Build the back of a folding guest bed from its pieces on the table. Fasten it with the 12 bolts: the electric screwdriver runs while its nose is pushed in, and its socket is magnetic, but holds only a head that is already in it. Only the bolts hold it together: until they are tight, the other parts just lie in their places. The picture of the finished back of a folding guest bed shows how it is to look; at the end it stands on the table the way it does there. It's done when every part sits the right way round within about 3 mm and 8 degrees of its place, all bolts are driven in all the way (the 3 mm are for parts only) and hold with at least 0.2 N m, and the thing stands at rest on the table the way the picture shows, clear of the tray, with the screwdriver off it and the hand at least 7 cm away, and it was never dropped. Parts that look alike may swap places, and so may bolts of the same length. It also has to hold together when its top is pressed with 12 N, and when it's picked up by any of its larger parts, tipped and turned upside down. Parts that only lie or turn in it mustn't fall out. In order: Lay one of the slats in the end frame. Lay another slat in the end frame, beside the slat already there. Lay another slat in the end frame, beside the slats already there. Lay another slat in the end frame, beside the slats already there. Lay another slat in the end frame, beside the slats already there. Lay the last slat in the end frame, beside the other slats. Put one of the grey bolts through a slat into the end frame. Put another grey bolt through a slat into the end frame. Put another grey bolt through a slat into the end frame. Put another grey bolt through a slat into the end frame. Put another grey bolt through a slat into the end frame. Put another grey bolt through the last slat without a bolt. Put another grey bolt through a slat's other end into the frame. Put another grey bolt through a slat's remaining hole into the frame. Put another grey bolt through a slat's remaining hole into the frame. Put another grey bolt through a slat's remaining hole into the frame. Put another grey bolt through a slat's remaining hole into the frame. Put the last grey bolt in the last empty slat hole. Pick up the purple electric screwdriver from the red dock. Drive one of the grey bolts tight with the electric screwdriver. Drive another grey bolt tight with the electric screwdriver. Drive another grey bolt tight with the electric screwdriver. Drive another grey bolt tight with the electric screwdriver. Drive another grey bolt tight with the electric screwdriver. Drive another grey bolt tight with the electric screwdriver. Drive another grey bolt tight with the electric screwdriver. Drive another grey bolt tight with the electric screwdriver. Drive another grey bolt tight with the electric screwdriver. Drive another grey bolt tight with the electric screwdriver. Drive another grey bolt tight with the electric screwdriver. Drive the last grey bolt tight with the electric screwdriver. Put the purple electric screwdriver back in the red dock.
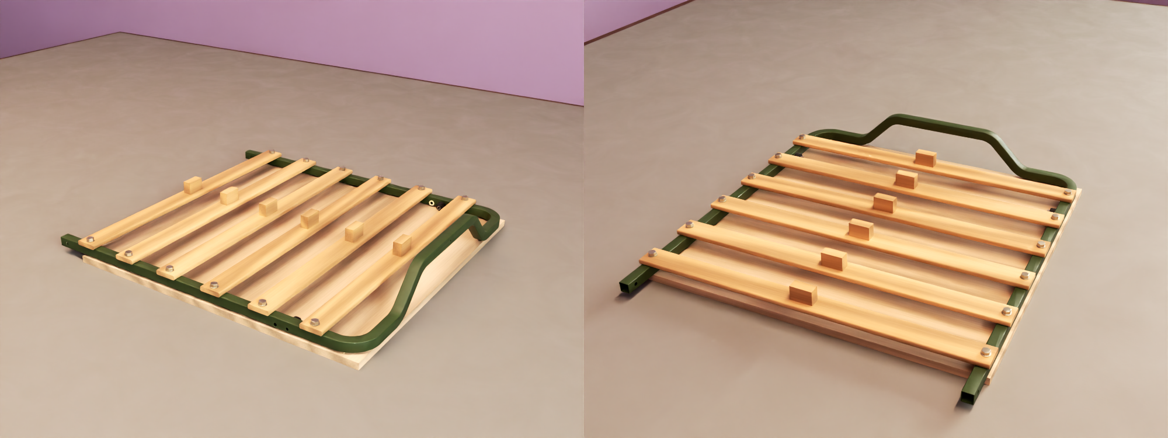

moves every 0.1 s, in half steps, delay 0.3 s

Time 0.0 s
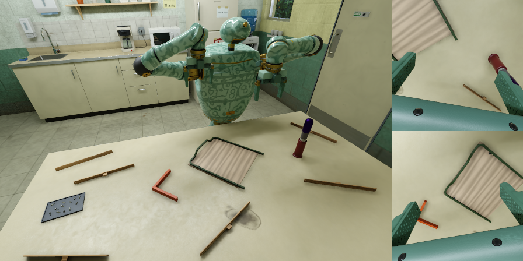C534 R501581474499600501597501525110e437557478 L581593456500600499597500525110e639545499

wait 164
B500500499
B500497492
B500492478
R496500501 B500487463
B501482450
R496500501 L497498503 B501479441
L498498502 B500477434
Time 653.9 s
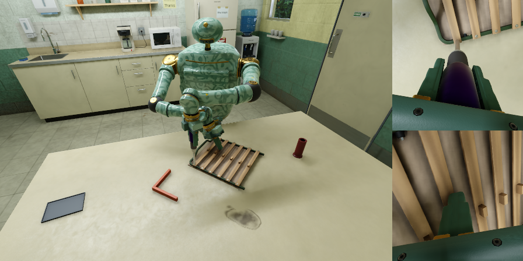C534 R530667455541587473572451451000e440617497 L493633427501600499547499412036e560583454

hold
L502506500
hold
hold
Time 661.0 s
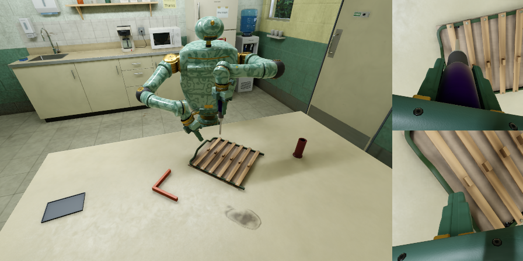C534 R501654454547588501542479412000e424604505 L530621480500600498549499413036e601571496

R531504466515522501500 L498510502
R564508485506510501500 L500500500
R578514501
R577518507 L500498502
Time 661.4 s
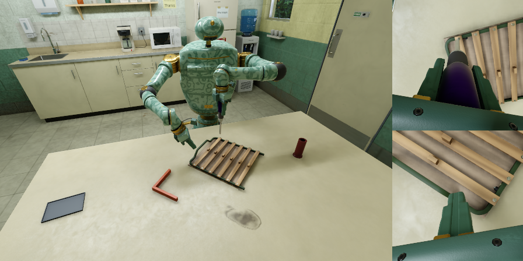C534 R495653440550586507514500401000e434602499 L531627483500600500547499412036e602576496

R563524508
R549526507
R532522505
R519516504
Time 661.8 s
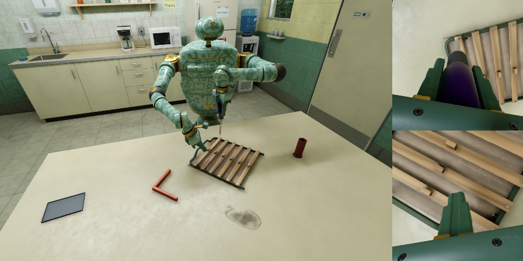C534 R512657440550586508512502401000e447603497 L531627483500600499547499412036e602576496

hold
hold
hold
R500500502
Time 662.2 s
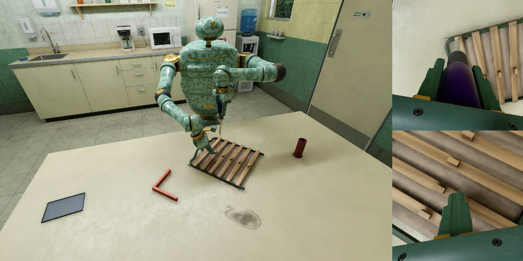C534 R518662441550586507512502401000e451605497 L531627483500600499547499412036e602576496

hold
hold
hold
hold
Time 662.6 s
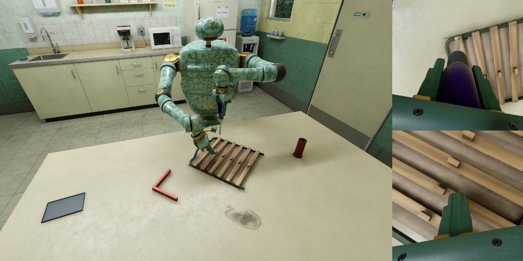C534 R518662441550586507511501401000e451605497 L531627483500600499547499412036e602576496

hold
hold
R500500500
R502508498500502500500
R503516495
R503516497
R502512502
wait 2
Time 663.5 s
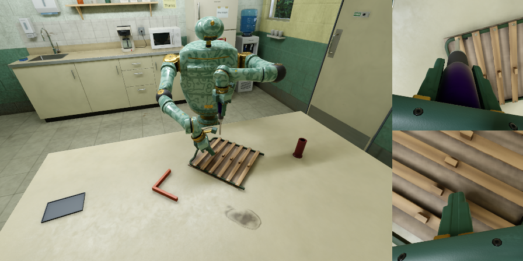C534 R519664440550586507511502401000e453606498 L531627483500600499547499412036e602576496

R500498500
hold
hold
hold
R500502502
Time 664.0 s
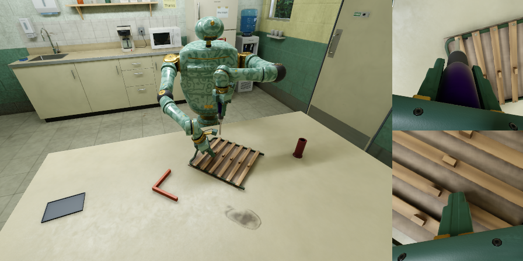C534 R519666440550586507511501401000e454607498 L531627483500600499547499412036e602576496

R500508502
R500510500
R500510500
R500512500
hold
